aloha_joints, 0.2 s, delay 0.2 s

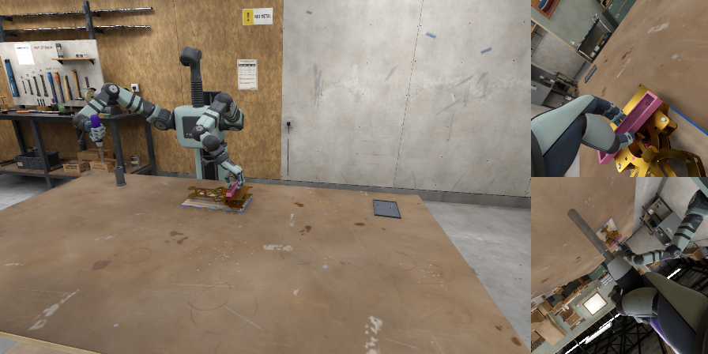R joints 144 39 -14 88 -71 -22 -139, 584 -276 275, 93 34 -11, -35 93 -9, 0, tips 29 53 87, 17 30 59, 5 30 58, -8 27 54. L joints 121 5 19 70 67 -27 43, 581 325 76, 0 0 -100, -10 -99 0, 17, tips 13 -25 104, 19 -54 105, 5 -54 105, -8 -36 47. Torso joints 599. Base. Camera 1673 609 526, -93 -13 -34, -14 99 0
[2.105, 0.094, 0.330, 1.219, 1.171, -0.463, 0.747, 0.21, 0.013, -0.025, 0.104, 0.019, -0.054, 0.105, 0.005, -0.054, 0.105, -0.008, -0.036, 0.047, 2.518, 0.682, -0.245, 1.530, -1.241, -0.390, -2.426, 0.00, 0.029, 0.053, 0.087, 0.017, 0.030, 0.059, 0.005, 0.030, 0.058, -0.008, 0.027, 0.054, 0.599, 0.000, 0.000, 0.000]

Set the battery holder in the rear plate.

[2.102, 0.096, 0.331, 1.221, 1.168, -0.457, 0.751, 0.03, 0.013, -0.038, 0.100, 0.019, -0.048, 0.104, 0.005, -0.048, 0.103, -0.008, -0.035, 0.048, 2.522, 0.679, -0.247, 1.531, -1.239, -0.393, -2.421, 0.00, 0.029, 0.055, 0.086, 0.018, 0.038, 0.047, 0.005, 0.038, 0.047, -0.008, 0.037, 0.046, 0.599, 0.000, 0.000, 0.000]
